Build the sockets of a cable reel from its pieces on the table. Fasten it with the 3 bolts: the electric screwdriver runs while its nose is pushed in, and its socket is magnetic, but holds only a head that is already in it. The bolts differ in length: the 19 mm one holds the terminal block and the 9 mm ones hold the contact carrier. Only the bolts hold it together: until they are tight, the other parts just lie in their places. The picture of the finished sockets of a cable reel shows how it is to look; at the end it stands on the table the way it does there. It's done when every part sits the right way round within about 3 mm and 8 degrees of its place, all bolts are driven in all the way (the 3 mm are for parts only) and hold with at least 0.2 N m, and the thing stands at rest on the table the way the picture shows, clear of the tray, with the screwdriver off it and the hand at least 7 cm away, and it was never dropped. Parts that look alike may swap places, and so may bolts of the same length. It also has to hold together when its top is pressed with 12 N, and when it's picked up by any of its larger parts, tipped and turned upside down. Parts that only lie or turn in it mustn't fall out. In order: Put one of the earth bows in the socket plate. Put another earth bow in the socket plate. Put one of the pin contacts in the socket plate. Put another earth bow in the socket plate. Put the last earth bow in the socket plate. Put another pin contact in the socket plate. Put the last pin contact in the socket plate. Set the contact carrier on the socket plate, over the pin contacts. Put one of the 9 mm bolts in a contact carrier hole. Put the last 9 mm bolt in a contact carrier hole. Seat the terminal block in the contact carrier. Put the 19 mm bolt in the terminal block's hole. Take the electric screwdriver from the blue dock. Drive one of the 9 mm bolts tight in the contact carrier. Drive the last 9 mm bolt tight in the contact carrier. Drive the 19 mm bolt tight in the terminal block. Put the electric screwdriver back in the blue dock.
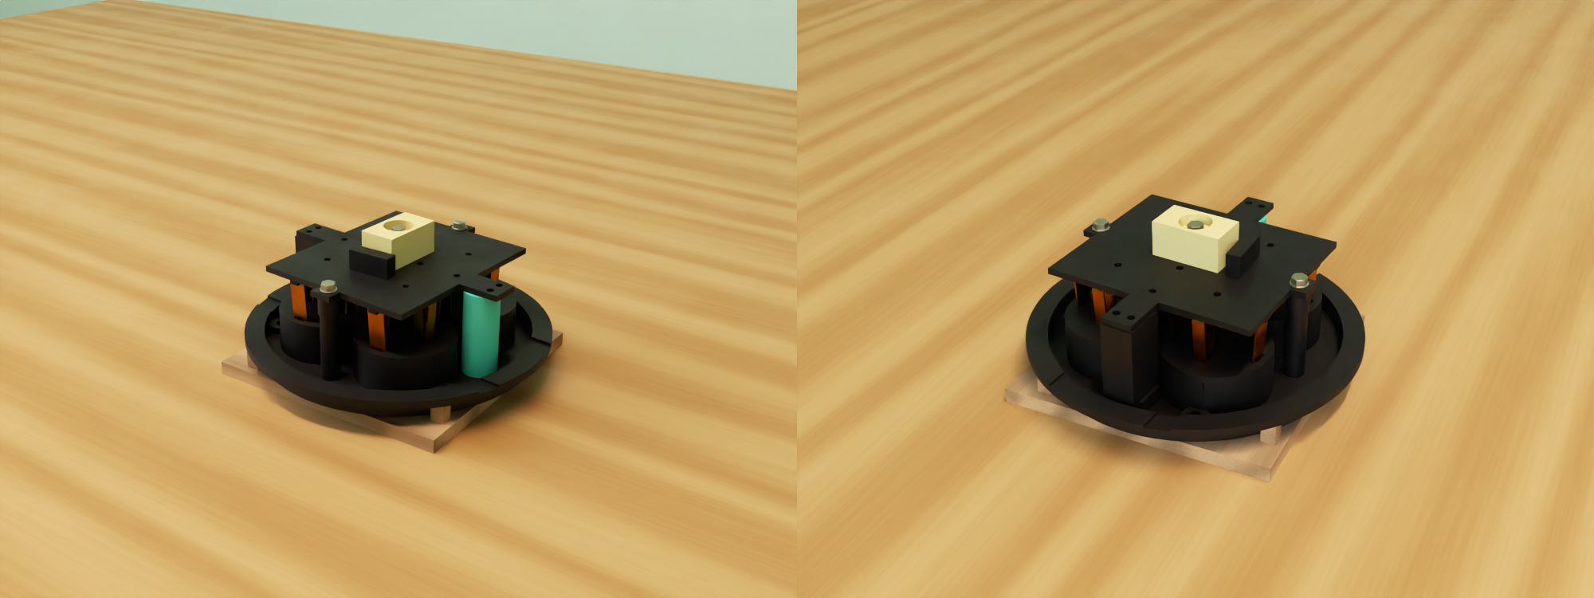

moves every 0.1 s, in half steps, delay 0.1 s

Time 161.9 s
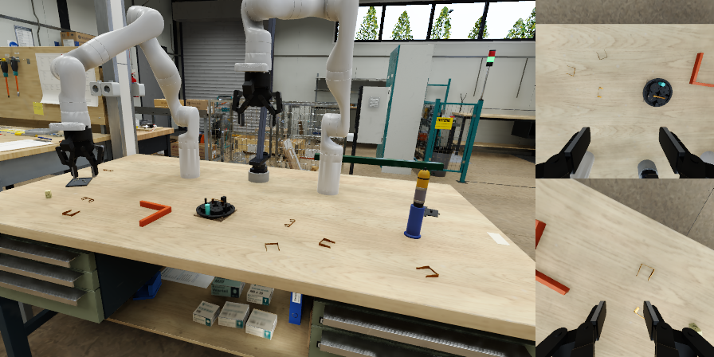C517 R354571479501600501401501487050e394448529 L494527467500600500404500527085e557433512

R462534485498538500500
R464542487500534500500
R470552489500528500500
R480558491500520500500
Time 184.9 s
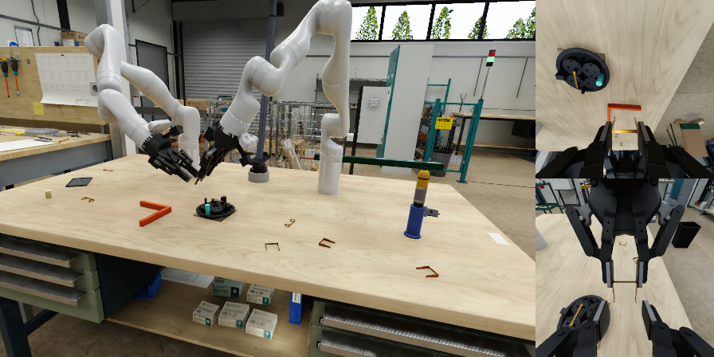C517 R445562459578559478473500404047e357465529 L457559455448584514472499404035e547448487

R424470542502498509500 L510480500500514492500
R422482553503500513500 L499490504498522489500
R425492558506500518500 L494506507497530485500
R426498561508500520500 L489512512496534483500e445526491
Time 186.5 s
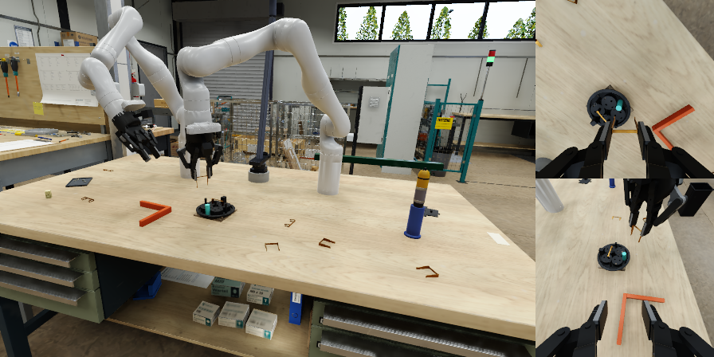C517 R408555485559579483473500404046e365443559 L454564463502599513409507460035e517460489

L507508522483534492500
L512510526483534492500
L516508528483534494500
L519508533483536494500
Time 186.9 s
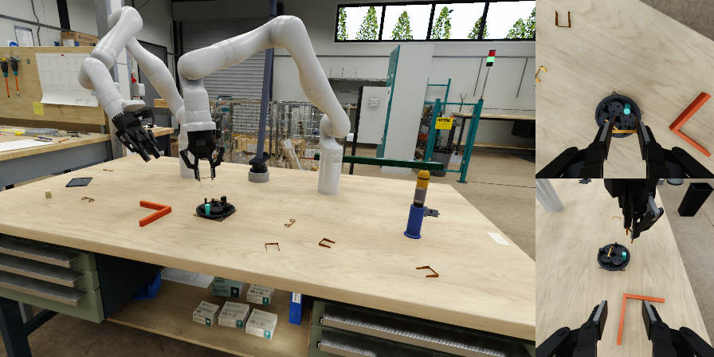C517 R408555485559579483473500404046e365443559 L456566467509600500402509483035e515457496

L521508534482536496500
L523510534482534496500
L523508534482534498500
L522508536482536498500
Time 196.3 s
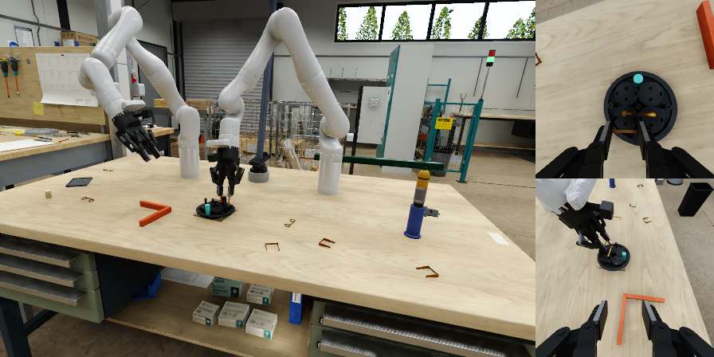C517 R408555485559579483473500404046e365443559 L468586486497593463412515545035e513446522

L498504500505500503500
L499504498509502504500
L501504494513502505500
L501502494515500508500
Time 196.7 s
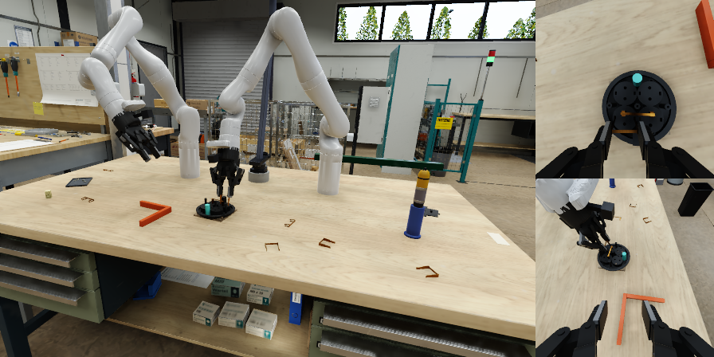C517 R408555485559579483473500404046e365443559 L467587486495594466412512546035e515446519

L501502494517498506500
L499502494520498503500
L498504489526500496500e534522409
L499502487526502494500e535530403
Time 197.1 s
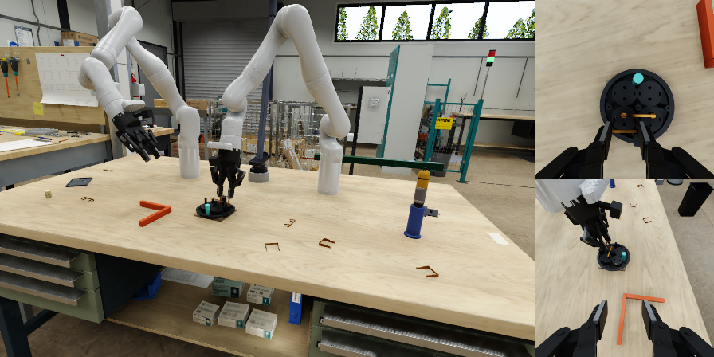C517 R408555485559579483473500404046e365443559 L468587485492597478412504547035e521446509

hold
L499500498506500499500
hold
hold
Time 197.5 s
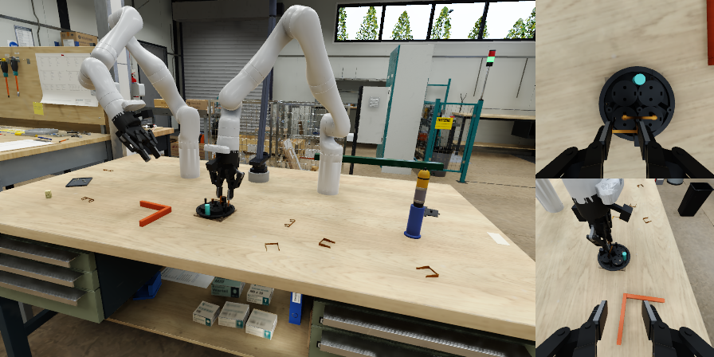C517 R408555485559579483473500404046e365443559 L467587484495599489412500548035e525450497

hold
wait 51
L500500500502500499500
L500502498507500497500
L499504496510500494500
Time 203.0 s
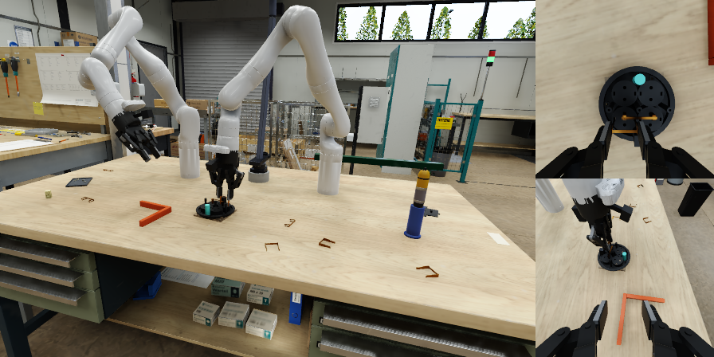C517 R408555485559579483473500404046e365443559 L467587484495599490412500547035e525450496

L497506495514500493500
L497504497514500493500
L499504496509500496515
L499502498505500497508
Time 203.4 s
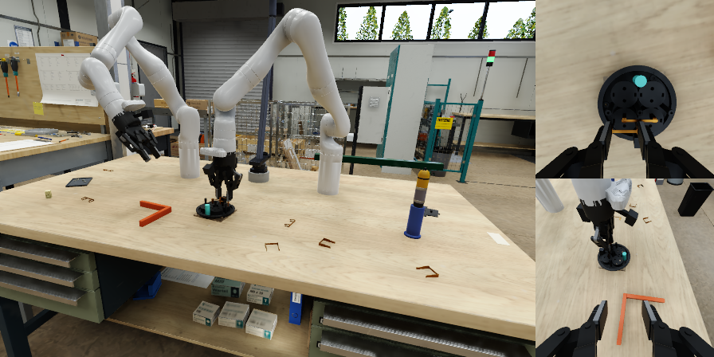C517 R408555485559579483473500404046e365443559 L467588483499600498412500547035e525455490

hold
L500500500
hold
hold
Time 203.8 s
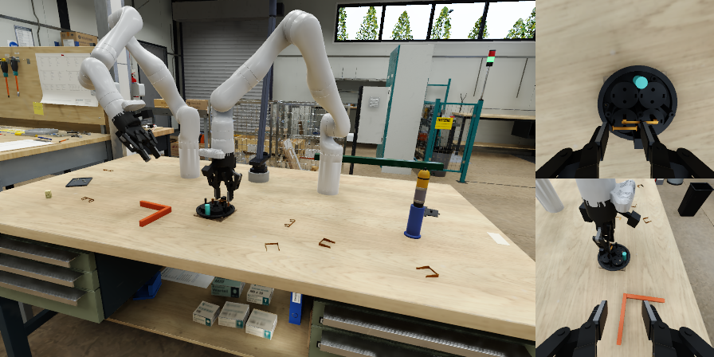C517 R408555485559579483473500404046e365443559 L467588482501600500412500547043e525456488

hold
L500494500
L500484500
L503464497
L508448492500496500507
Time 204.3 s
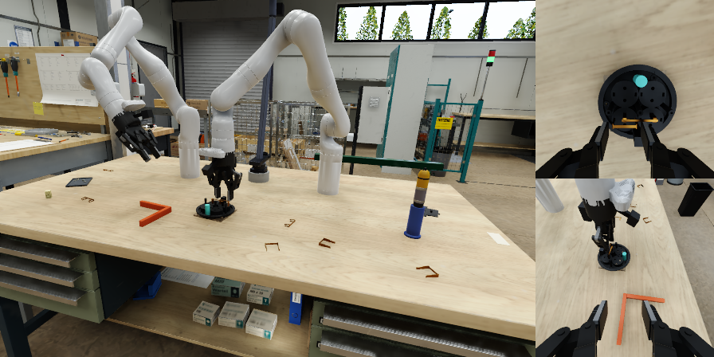C517 R408555485559579483473500404046e365443559 L467587483501600500412500547043e526455489

L520450466500490500500
L539472439500482500500
L555490416500476500500
L559498415500476500500
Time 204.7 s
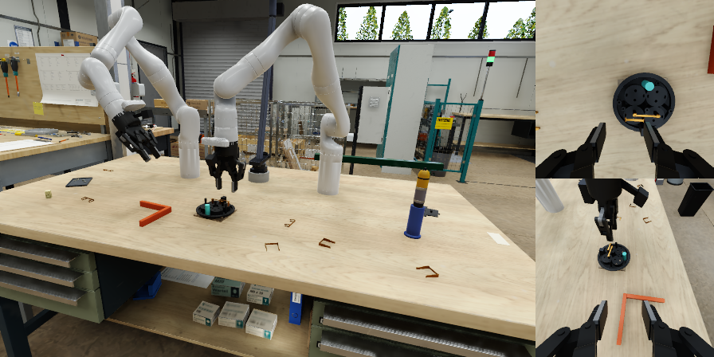C517 R408555485559579483473500404046e365443559 L471578476501600500409501541050e533451489

L560502413500476500500
L561506416500474500500
L559506415500474500500
L558504413500474500500
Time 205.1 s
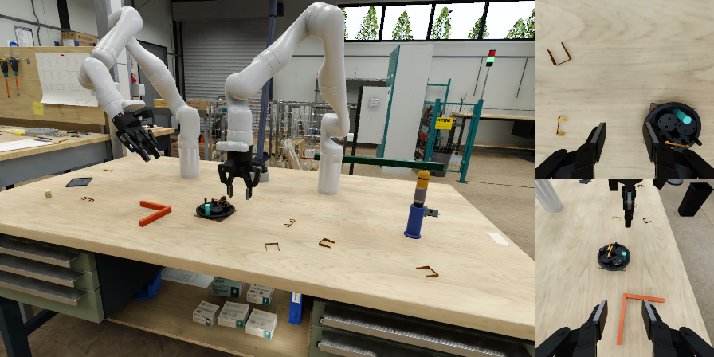C517 R408555485559579483473500404046e365443559 L484578458500600500403500524050e542451484

L560506413500476498500
L559508415500476498500
L559506415500474500500
L561504416500474500500
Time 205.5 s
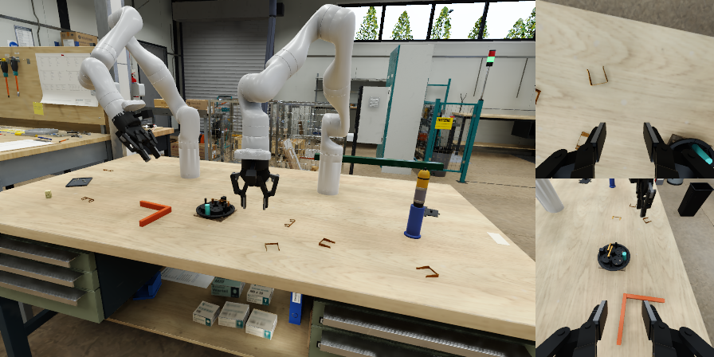C517 R408555485559579483473500404046e365443559 L496579440501600501400501506050e548454477

L552516428500478500500
L538536443500484500500
L523550464498490500500
L508548483
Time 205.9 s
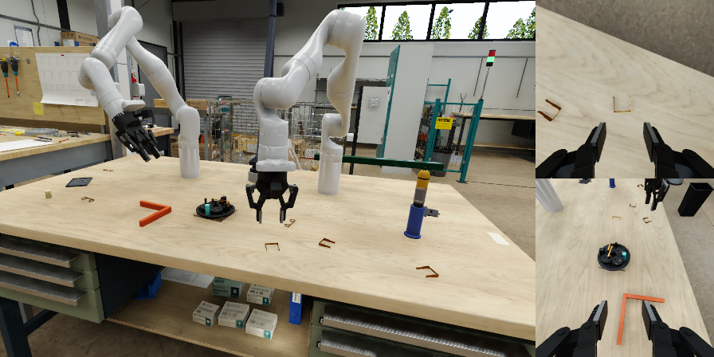C517 R408555485559579483473500404046e365443559 L507583425501600501400501490050e553460470

L500538498
L498524501500500500500
L500512500
hold
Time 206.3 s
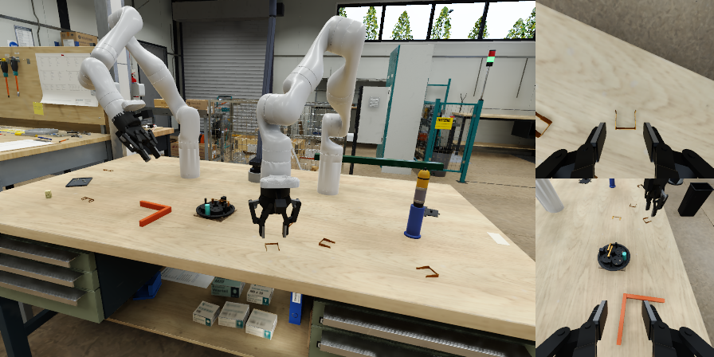C517 R408555485559579483473500404046e365443559 L508591423501600501401501488050e552464467

hold
hold
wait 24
L500504500
L500514500
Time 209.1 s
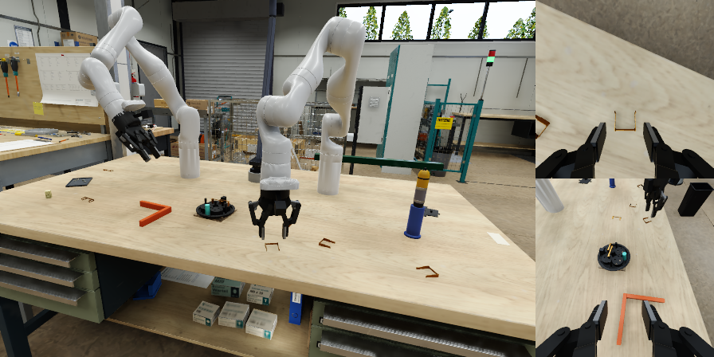C517 R408555485559579483473500404046e365443559 L508592423501600501401501488050e552464467

L500526500498500500500
L500534500
L500532500
L502526500500498498500
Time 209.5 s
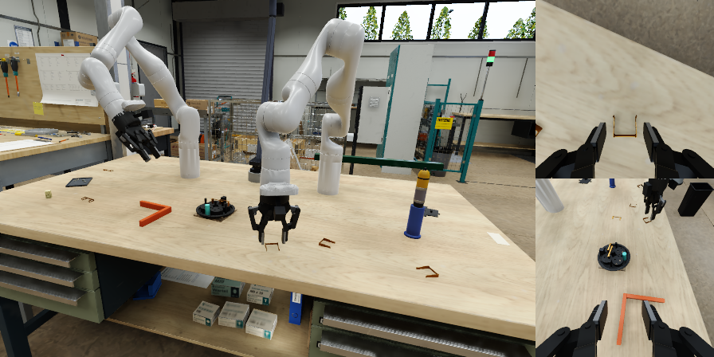C517 R408555485559579483473500404046e365443559 L507596423501600500401501488050e551466465

L498514500
hold
hold
hold
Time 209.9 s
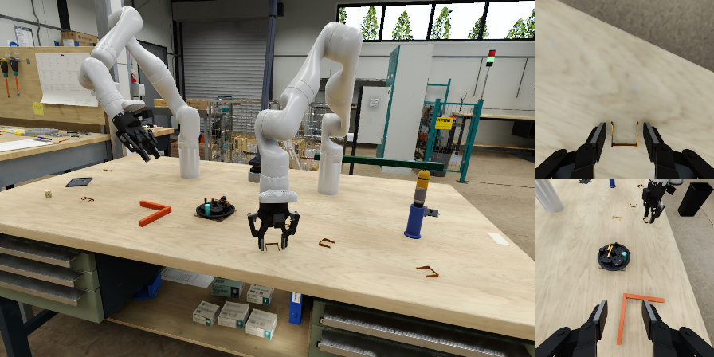C517 R408555485559579483473500404046e365443559 L508600423502600500401502487050e550468464

L500500500500500500460
L500500500500500500460
L500500500500500500460
L500500500500500500490
L500500500500500500490
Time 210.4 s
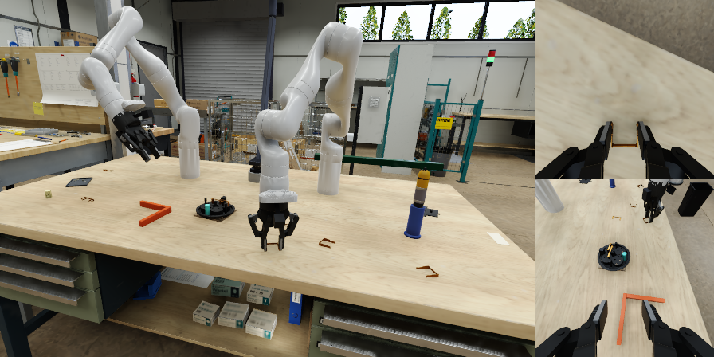C517 R408555485559579483473500404046e365443559 L508600423502600500401502487034e550468464

L500500500500500500490
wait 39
L500496500
L500488500
L500468500
L498448500
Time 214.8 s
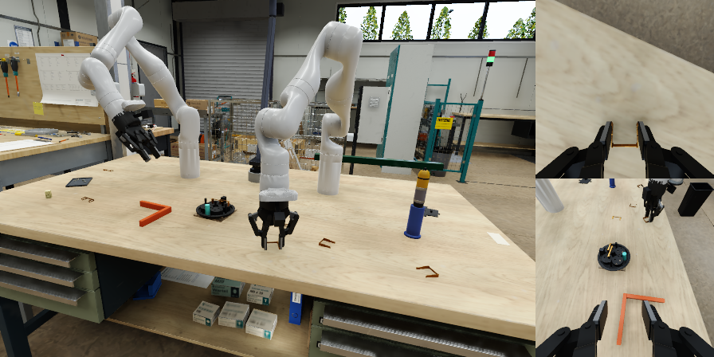C517 R408555485559579483473500404046e365443559 L508598423502600500401502488034e550468464

L491432502502496500500
L482424508508488502500e499474522
L469432517514480503500
L457454527518472504500
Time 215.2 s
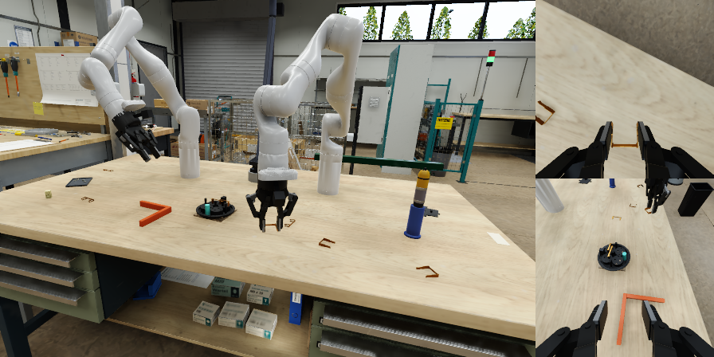C517 R408555485559579483473500404046e365443559 L505584424500600503402501482034e551462469

L451476534519468505500
L449484535521468505500
L449482533519468508500
L447484533518468510500
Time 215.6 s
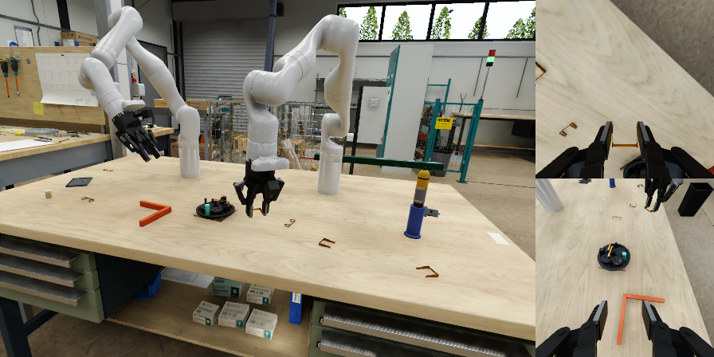C517 R408555485559579483473500404046e365443559 L495578430495599515408501460034e548463469

L449486531518468510500
L452486530518468510500
R505498497500500500503 L454486530518468512500
R511496490500500498500 L452484528515468514500
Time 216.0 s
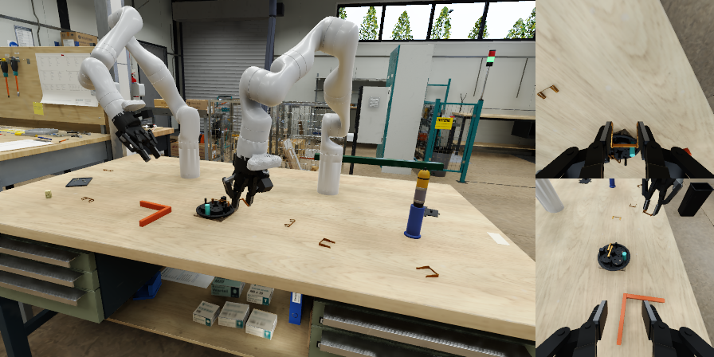C517 R408555485559579483473500404046e365443559 L485575437483595525420502440034e548464468

R523494479499500496500 L452482530513468515500
R534494467497500493500 L449480531513468515500
R552490455496498489500e499516463 L452480530513468515500
R565486443497500487500 L452484530512468517500
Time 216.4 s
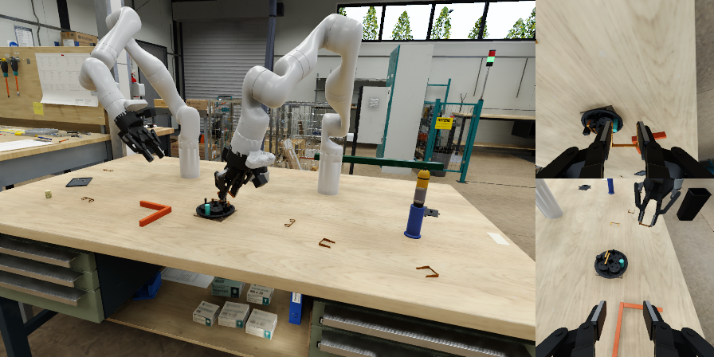C517 R414554480562576482473500404049e364444556 L474571444467590529436501423034e550462469

R574486437495500485500 L452484530510468519500
R573486435495500485500 L452484528508468518500
R568492440495500485500 L455484524508468518500
R565500450496500489500 L457486525507472516500
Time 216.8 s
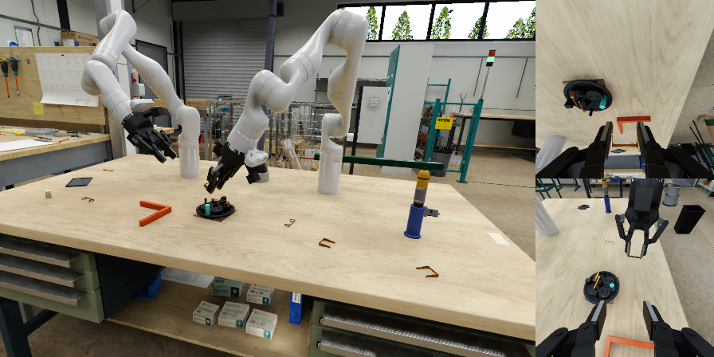C517 R429551466570569481474500404050e364449546 L464568450451583526455501411034e555459471

R558512464497502493500 L465488518505476514500
R548520479 L472490516504482511500
R534522487 L481492510502486509500
R520516492 L488494507501490506500
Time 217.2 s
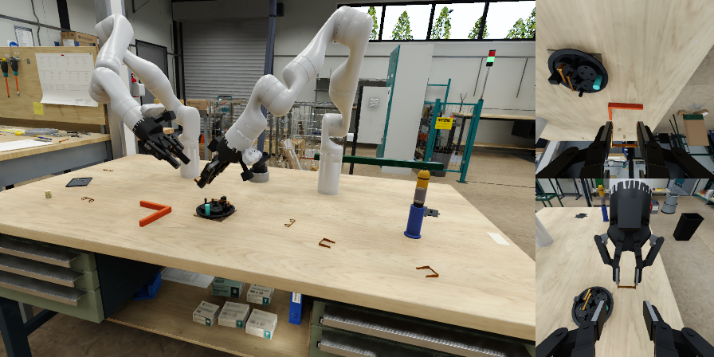C517 R440554460573565480473501404050e364454537 L457566454440577520470501405034e558457472

R511508496
L498498501
R500502500
hold
hold
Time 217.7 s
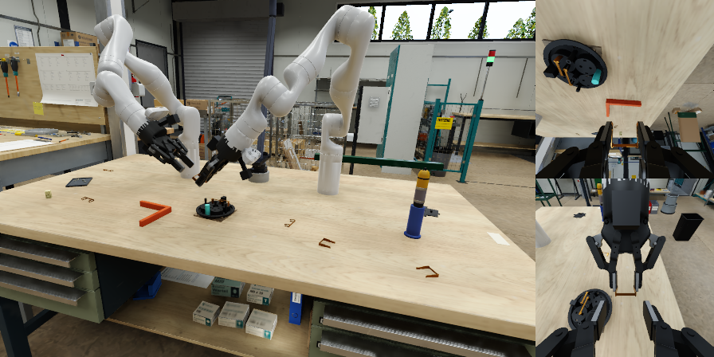C517 R442556459573565480473500404050e365456534 L456565455438576518473500404034e559456473

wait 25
R500502500
R504504499
R511510498
R519514496
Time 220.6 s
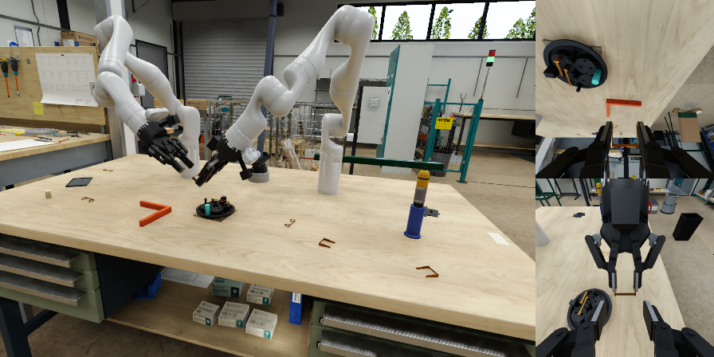C517 R442556459573565479473500404049e364456534 L456565455438576518473500404034e559456473

R522518495
R524520493
R520518492498500501500
R515512495
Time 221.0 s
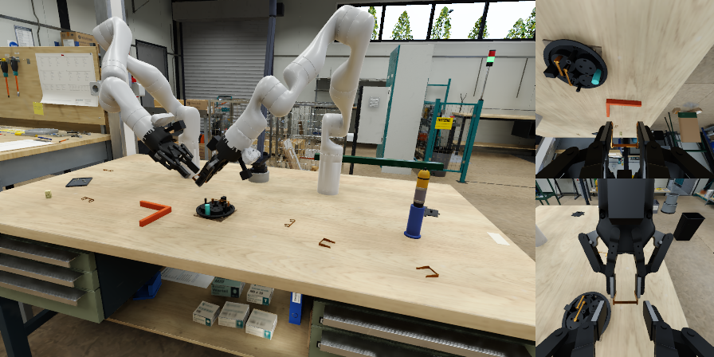C517 R447560458573565480473500404049e365458531 L456565455438576518473500404034e559456473

R509506496
hold
hold
R498500500500500500460
R500500500500500500460
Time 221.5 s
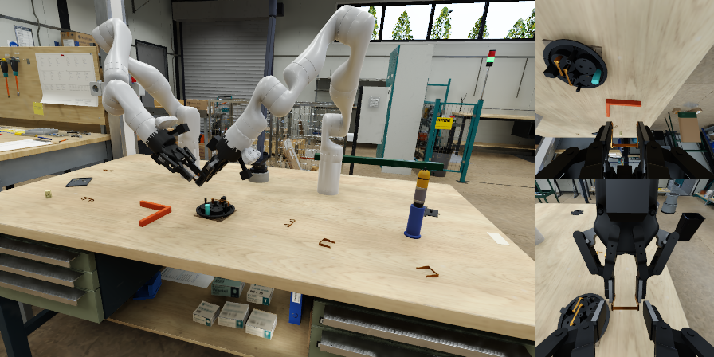C517 R449562457573566479473499404050e366459529 L456565455438576518473500404034e559456473

R500500500500500500460
R500500500500500500490 L500500500
R500500500500500500490
R500500500500500500490
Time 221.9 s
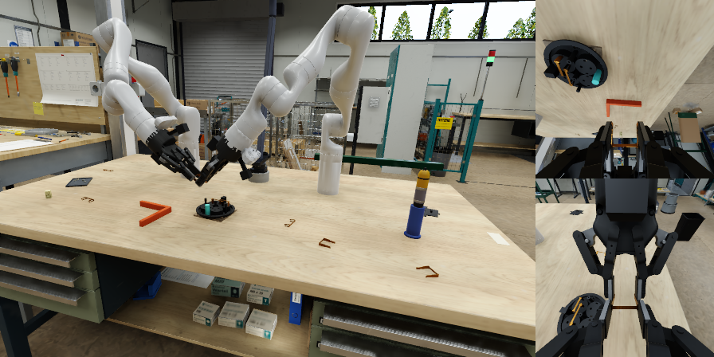C517 R449562457573566479473499404035e366459529 L456565455438576518473501404034e559456473

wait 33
L500500500500500500515
L500500500500500500513
hold
hold
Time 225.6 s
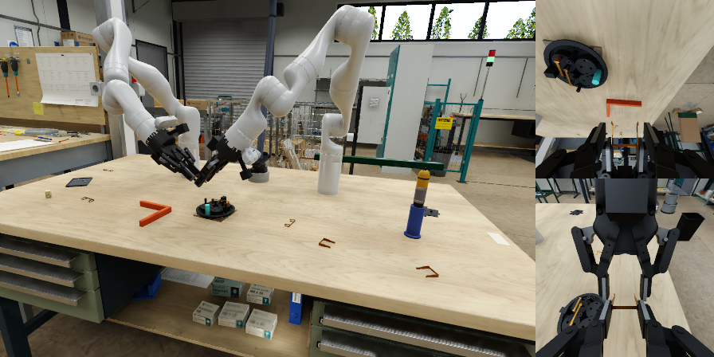C517 R449562457573566479473499404035e366459529 L456565455438576518473501404048e559456473

L500498500
L504494499
R500498502 L511484496
R493492503 L525470491
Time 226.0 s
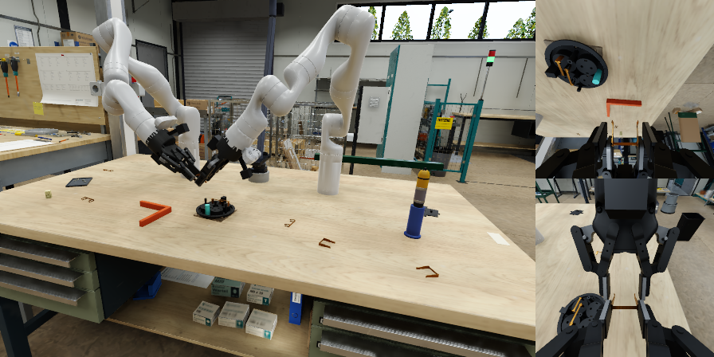C517 R449562457573566479473499404035e366459529 L457564455438576518473501404047e559456473

R486486507 L539462491500500498514
R479482509503496505500 L563470494498502491500
R484486515504490509500 L581490505496506483500
R494494517505482514500 L587514512491510475500
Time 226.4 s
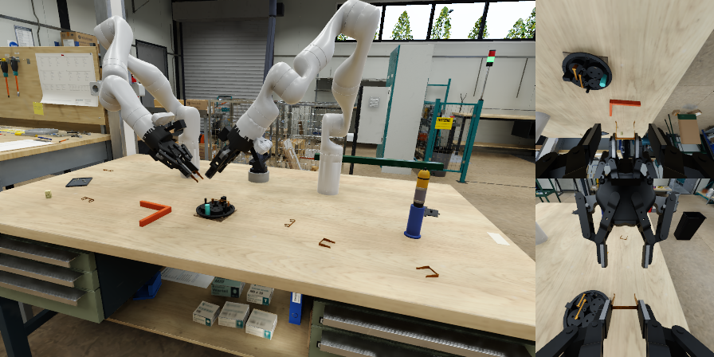C517 R446559458572567481475499403035e366457531 L467558453441579518472501404061e564451478

R507504524508476518500 L586532518490512471500
R511510523507472524500 L587542525489512469500
R513512524506472526500 L589542523489512467500
R512512526506472528500 L589540523487512466500
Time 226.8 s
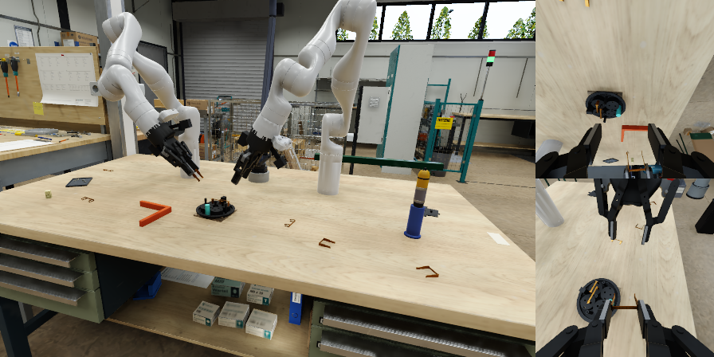C517 R446560463564577495492501400035e375454529 L485564457459590515465500406061e564445486

R512512526504470528500 L590542521487510468500
R515512524502470527500 L588544521487510468500
R515512524500470527500 L590546521485512468500e465484535
R514510526500470527500 L585544522485512470500
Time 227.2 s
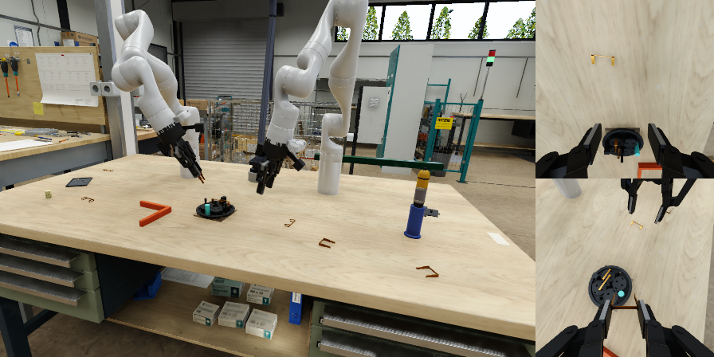C517 R449562468548587509512504401035e387452525 L504573461481598510458501409061e560441493

R512510526498470526500 L581546521486510472500
R512510526496470526500 L559554518489508479500
R515510524494470527500 L536558513491506486500
R515510524494470527500 L519556507
